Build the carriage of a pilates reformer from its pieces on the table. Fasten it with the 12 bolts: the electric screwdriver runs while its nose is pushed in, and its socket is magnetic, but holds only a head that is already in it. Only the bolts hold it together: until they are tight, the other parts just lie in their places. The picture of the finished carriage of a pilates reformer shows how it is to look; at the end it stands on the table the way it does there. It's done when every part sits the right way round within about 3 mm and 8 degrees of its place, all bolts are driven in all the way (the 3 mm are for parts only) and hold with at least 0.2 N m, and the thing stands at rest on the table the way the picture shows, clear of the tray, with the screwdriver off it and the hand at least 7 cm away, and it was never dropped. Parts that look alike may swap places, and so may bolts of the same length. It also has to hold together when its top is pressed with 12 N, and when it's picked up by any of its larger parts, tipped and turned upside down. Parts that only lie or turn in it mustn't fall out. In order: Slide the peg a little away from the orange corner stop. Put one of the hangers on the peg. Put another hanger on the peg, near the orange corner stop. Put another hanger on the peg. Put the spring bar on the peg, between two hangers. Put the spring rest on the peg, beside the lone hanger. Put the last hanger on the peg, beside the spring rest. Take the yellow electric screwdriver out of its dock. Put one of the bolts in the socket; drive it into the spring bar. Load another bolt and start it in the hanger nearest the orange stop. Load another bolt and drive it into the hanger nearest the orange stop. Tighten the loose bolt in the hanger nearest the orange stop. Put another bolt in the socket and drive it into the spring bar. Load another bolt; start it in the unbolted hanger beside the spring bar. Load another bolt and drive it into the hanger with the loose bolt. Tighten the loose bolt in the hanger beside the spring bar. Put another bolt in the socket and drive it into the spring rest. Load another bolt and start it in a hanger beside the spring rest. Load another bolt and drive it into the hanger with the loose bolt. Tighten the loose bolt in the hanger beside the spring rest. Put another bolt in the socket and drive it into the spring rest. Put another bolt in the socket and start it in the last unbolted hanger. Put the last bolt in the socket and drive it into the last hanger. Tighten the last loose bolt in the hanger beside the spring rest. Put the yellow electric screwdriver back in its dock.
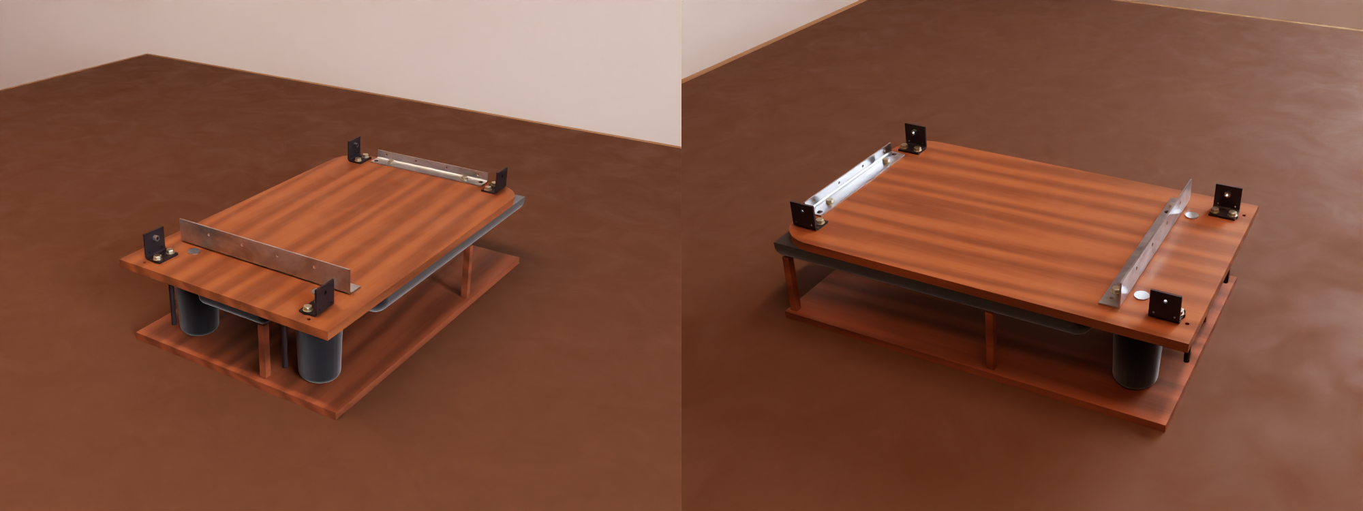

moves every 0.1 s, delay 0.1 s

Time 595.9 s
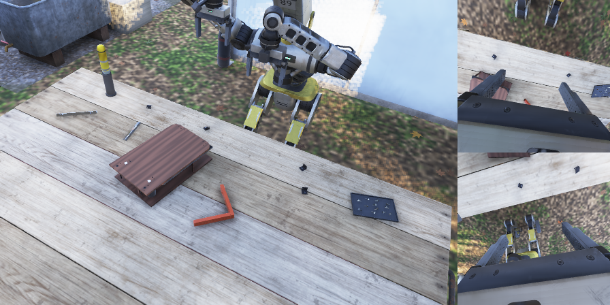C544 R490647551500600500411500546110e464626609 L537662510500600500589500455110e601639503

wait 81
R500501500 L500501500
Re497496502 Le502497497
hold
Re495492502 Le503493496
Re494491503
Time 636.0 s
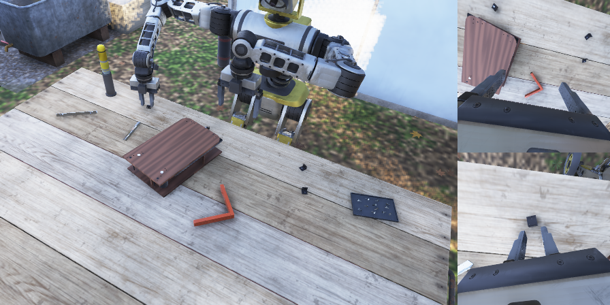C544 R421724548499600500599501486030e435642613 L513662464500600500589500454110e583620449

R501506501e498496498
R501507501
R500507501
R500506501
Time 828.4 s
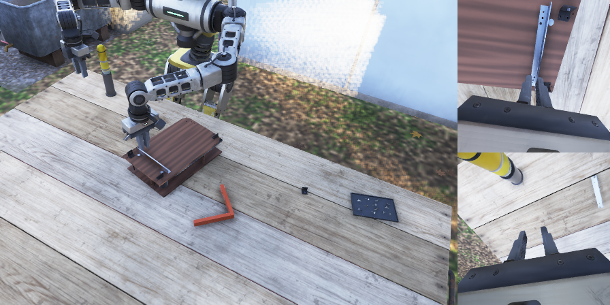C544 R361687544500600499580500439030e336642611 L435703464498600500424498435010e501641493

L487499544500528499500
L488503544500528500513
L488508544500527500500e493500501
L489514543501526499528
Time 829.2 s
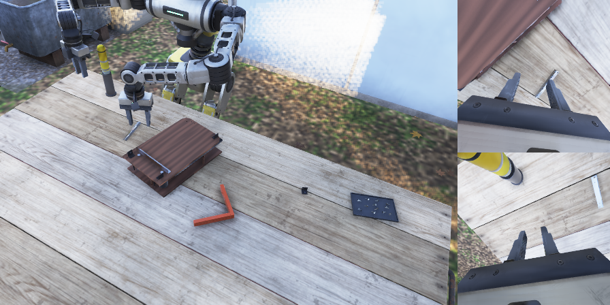C544 R361688544500600499580500439030e336641611 L424710499500600500400500506058e495644494

L493515527500516500500
L496509517501510500500
L498504507
L500501501500501500500
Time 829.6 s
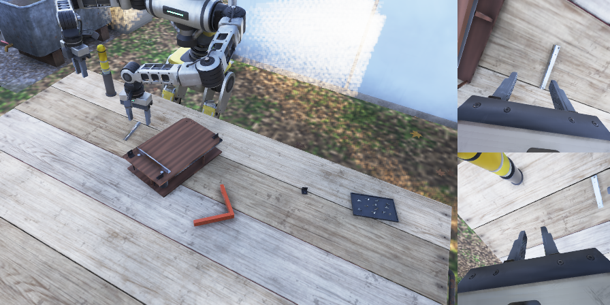C544 R361687544500600499580500439030e336641611 L421717511500600500405500530066e490648496

hold
hold
hold
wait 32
L498501500500500500479
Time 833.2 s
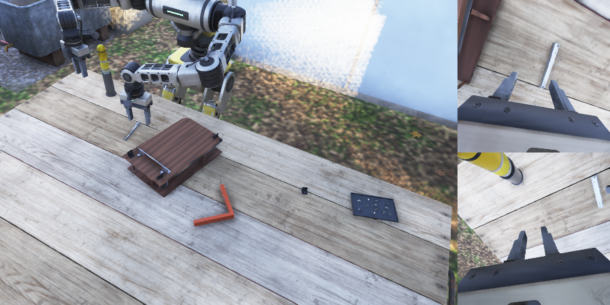C544 R361687544500600499580500439030e336641611 L421718511500600500405500531066e489648496

L491506500
L483512499500499499462
L480515499
L482514498
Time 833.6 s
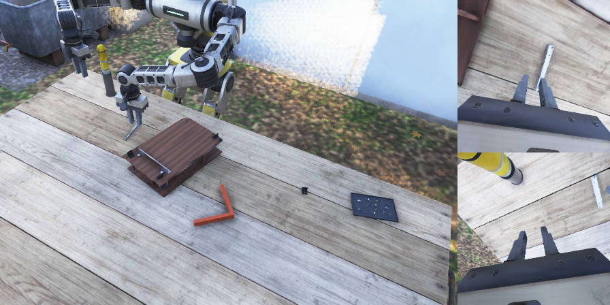C544 R361687544500600499580500439030e336641611 L416721511501600500405501530023e485650497

L489508498499500500500
L496503500
hold
L500500500
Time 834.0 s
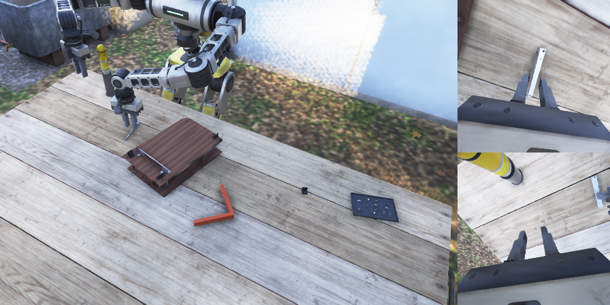C544 R361687544500600499580500439030e336641611 L412724510501600499405502530023e480652500

hold
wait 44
L500503500
L499506500
L499509500
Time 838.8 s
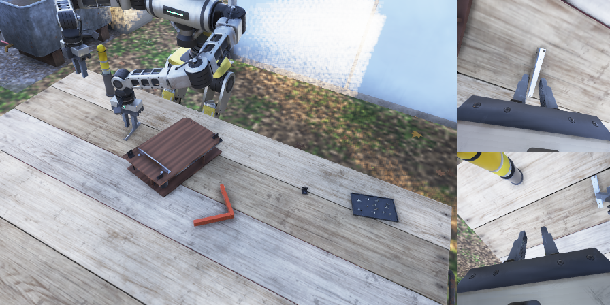C544 R361687544500600499580500439030e336641611 L412725510501600499405501530023e480653500

L499510499500501500500
L499508500
L499506500
L500506500
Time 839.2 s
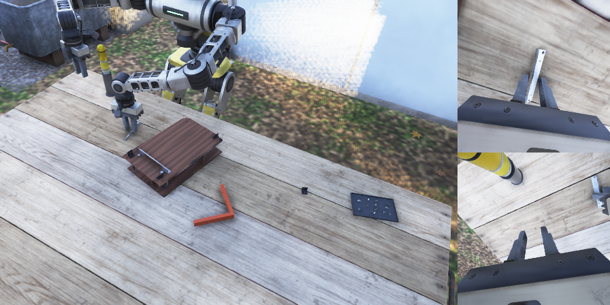C544 R361687544500600499580500439030e336641611 L411729510501600499405501531023e479655501

L501506499
L501505500
L501504500
hold
L501504500500500499497
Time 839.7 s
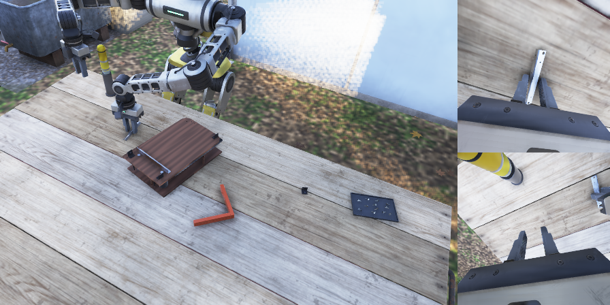C544 R361687544499600499580500439030e336641611 L411730510501600499405501531023e479655501

hold
L502504500500500499497
hold
L502504499500500499497
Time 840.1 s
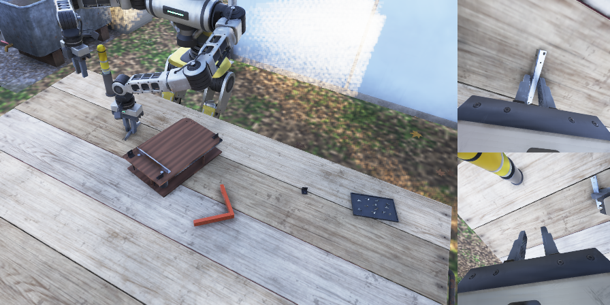C544 R361688544500600499580500439030e336641611 L411730510500600500405500531018e479655501

hold
L503504499499499499497
hold
L504504499500500498500
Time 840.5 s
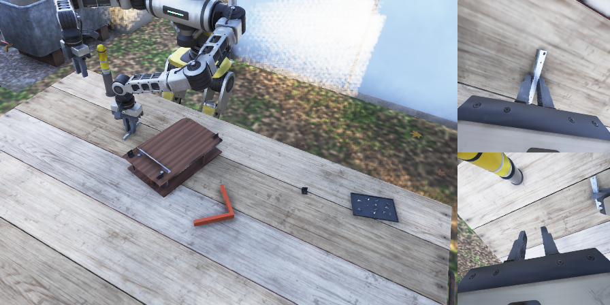C544 R361687544500600499580500439030e336641611 L411730510500600499405500531014e479655501

hold
hold
hold
hold
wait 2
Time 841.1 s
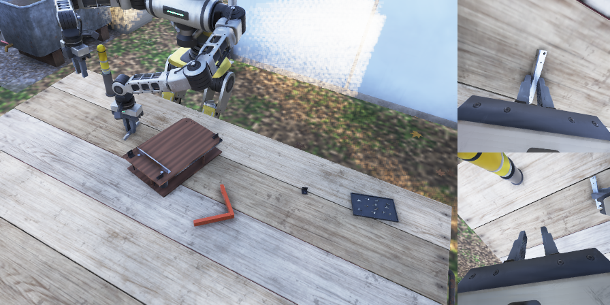C544 R361687544500600499580500439030e336641611 L411730510500600500405500531014e479655501

L504503499
L504502499
L504500499499500499497
L503499499
L503499499
L502498499500500499497
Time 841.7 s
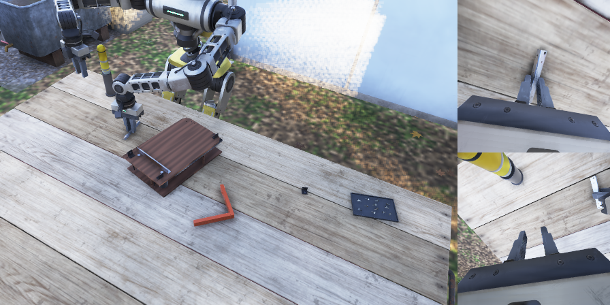C544 R361687544500600499580500439030e336641611 L411729510500600499405500531012e480655501

L502498499
L500500500500500500497
hold
hold
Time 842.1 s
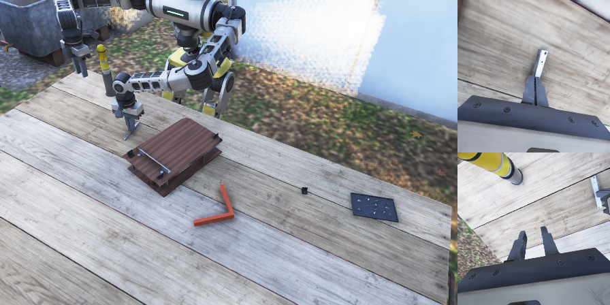C544 R361687544500600499580500439030e336641611 L412728510501600499405501531000e480654501

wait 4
L499499501
L499496501
L499490501
L500486500
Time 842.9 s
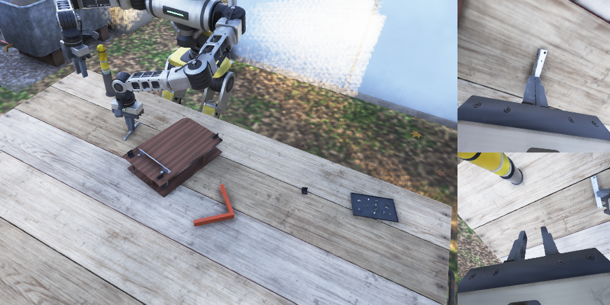C544 R361688544500600499580500439030e336641611 L411726510501600499405501531000e480653500

L500485500
L500486500
L500489500
L501492500
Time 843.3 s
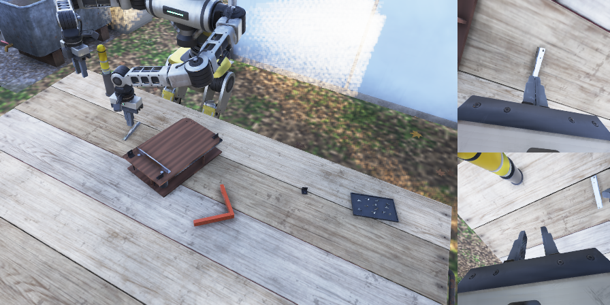C544 R361687544500600499580500439030e336641611 L411721510501600499405501531000e481650499

hold
L500499500
hold
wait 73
L500502500500500500523
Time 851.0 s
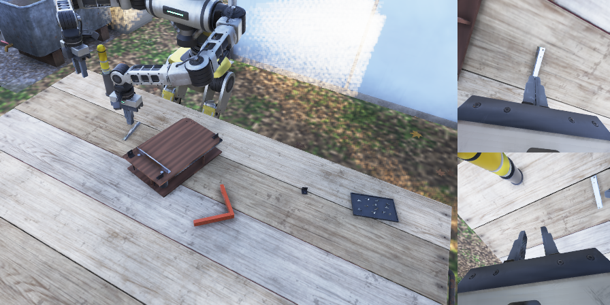C544 R361687544500600499580500439030e336641611 L412720510501600499405501531000e481650499

L499510500
L498516500500501499500
L499511500
hold
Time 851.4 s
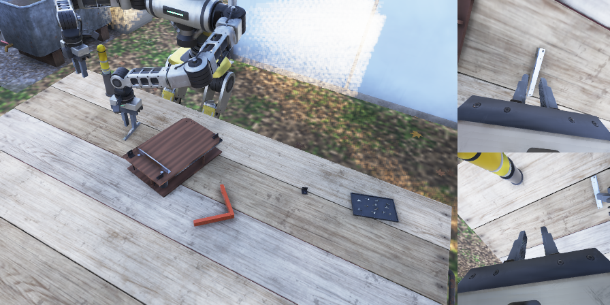C544 R361688544500600499580500439030e336641611 L411724510502600499405502532023e480652500

L500501500
hold
L500500500
hold
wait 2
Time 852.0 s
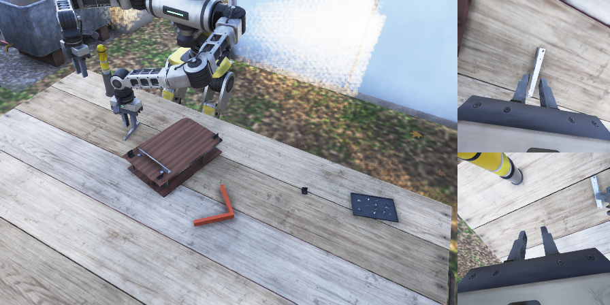C544 R361687544500600499580500439030e336641611 L411724510502600499405502532023e480652500

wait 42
L500501500
L500503500
L500506500
L499509500
L499511500
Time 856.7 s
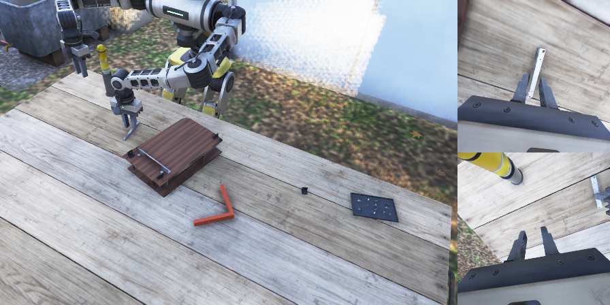C544 R361687544500600499580500439030e336641611 L411726510502600499405502532023e479653501

L500509500
L500507500
L499506500
L499505500
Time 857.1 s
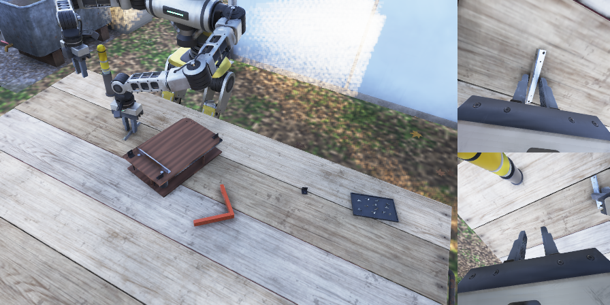C544 R361687544500600499580500439030e336641611 L411730510502600499405502532023e479655501

L500504500
L500505500
hold
L500505500500500500497
hold
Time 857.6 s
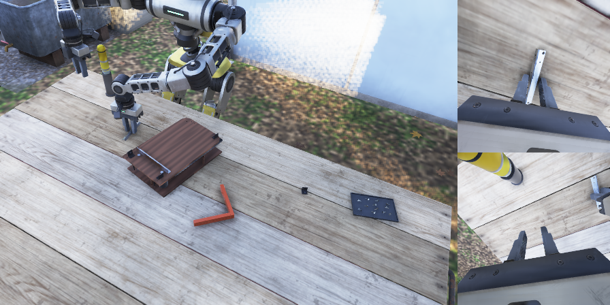C544 R361687544499600499580500439030e336641611 L411730510501600499405501532022e479655502

L501505499500500500497
L502505499500500499497
hold
L502505499499499499497
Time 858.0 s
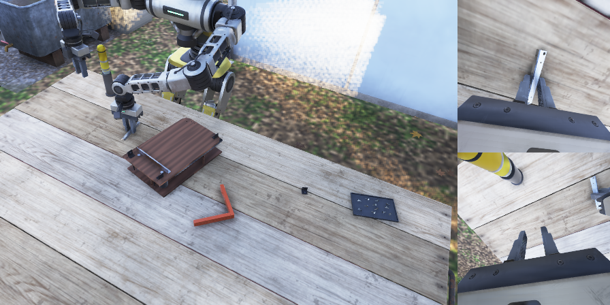C544 R361687544500600499580500439030e336641611 L410730510500600500405500532017e479656502

hold
L503505499500500499497
hold
L503505499500500499497
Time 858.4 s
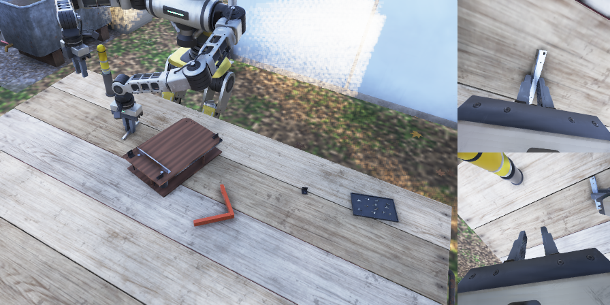C544 R361687544500600499580500439030e336641611 L410730510500600500405500532014e479656502

hold
hold
L502505499
hold
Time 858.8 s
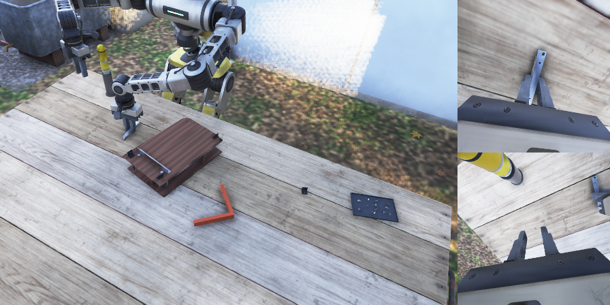C544 R361687544500600499580500439030e336641611 L410730510500600500405500532014e479656501

hold
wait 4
L502504499
L502502498
L502501499
